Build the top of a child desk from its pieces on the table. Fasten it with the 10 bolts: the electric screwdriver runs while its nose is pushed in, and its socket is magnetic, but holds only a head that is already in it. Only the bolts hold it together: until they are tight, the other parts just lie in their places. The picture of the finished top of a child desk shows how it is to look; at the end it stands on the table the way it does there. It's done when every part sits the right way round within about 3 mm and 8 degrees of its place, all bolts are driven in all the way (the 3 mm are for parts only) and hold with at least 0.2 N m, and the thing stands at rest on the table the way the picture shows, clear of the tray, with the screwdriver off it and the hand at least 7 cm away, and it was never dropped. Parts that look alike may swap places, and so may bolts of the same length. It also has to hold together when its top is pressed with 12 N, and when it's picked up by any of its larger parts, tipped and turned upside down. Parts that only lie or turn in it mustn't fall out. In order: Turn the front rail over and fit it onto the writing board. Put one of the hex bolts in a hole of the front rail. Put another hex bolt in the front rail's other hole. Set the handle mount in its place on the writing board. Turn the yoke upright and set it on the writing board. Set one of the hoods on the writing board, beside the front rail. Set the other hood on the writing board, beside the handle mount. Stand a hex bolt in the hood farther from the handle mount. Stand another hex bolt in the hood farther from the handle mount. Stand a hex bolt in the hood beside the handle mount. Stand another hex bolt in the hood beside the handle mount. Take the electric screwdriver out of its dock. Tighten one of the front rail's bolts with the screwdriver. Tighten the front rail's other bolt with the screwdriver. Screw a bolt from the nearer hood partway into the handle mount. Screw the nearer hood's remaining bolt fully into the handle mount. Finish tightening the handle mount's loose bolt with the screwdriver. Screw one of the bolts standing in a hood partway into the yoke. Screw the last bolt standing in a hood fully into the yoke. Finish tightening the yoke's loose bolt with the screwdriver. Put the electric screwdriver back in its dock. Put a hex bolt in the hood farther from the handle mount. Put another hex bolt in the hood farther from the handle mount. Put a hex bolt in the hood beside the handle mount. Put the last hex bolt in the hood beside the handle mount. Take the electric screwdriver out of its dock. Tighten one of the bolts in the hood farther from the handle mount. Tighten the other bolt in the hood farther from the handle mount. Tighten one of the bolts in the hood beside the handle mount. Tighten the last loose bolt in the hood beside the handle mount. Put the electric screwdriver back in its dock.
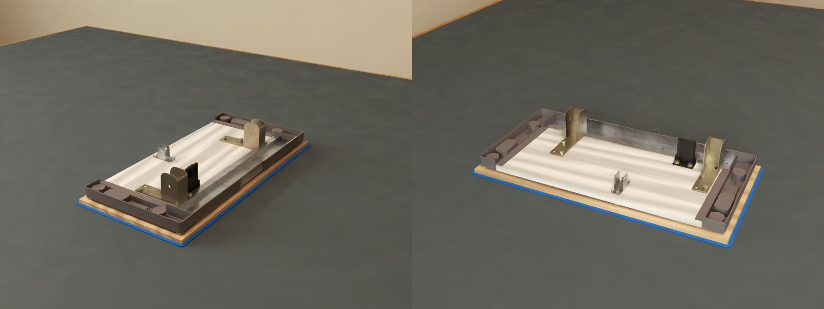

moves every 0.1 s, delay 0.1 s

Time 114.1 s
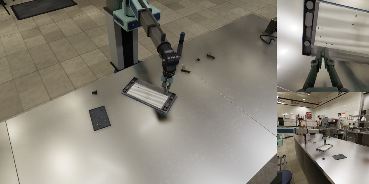C548 R543710443498600494405500532006e537653471

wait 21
R500501500
R499503499
R499504499
R499505499
R499504499
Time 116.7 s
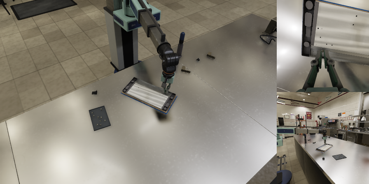C548 R543712443498600494405500532006e537654470

hold
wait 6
R500501500
R500503500
R500505500
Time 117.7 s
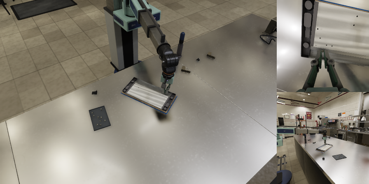C548 R543712443498600494405500532006e537654470

R500505500
hold
hold
hold
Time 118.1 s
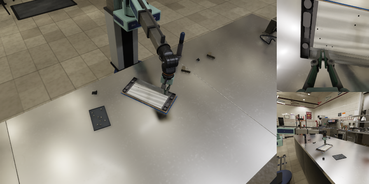C548 R543714443498600494405500532006e537655470

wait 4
R500500500500500500505
hold
hold
hold
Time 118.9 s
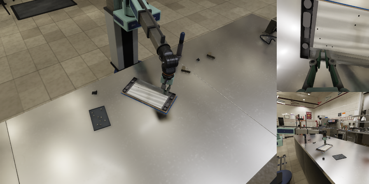C548 R543714443498600494405500532011e537655470

hold
hold
R500499500
R500496501
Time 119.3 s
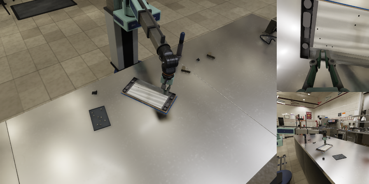C548 R543714443498600494405500532011e537655470

R500492502
R501491502
R501492502
R501494501
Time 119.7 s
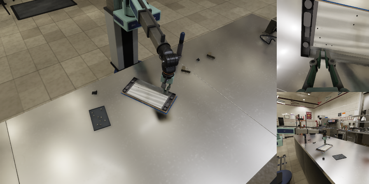C548 R543711443498600494405500532011e537653471

hold
hold
hold
hold
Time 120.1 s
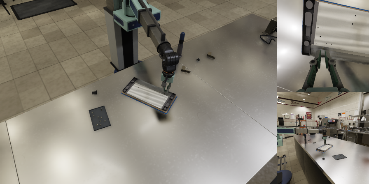C548 R543710443498600494405500532011e537652471

hold
hold
hold
hold
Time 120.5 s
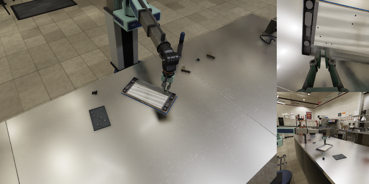C548 R543710443498600494405500532011e537652471

hold
hold
hold
hold
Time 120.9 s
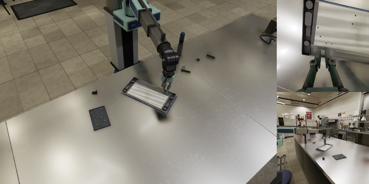C548 R543710443498600494405500532011e537652471

hold
hold
hold
hold
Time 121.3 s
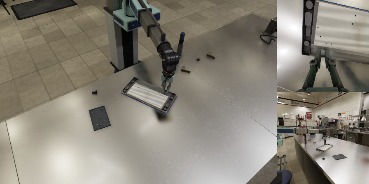C548 R543710443498600494405500532011e537652471

hold
hold
hold
hold
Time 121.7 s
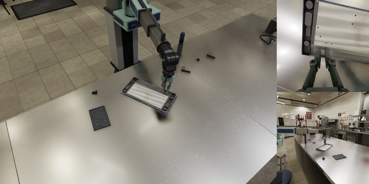C548 R543710443498600494405500532011e537652471

hold
hold
hold
hold
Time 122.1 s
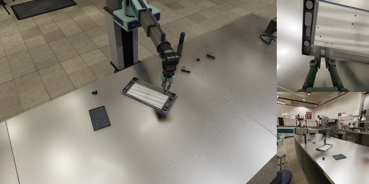C548 R543710443498600494405500532011e537652471

hold
hold
hold
hold
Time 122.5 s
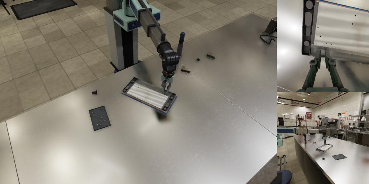C548 R543710443498600494405500532011e537652471

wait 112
R499500500
R495500499499502498500
R490499497499505495500
R480498495497511491500
R471497492496517488500
R459497489495525483500
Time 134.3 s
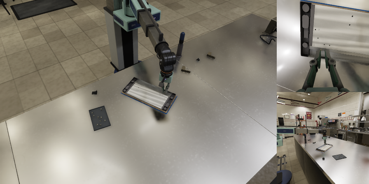C548 R539710442504600492408507539011e528652471

R451496487495530478500
R443496485495534475500
R439495484495537473500
R437496483496538472500
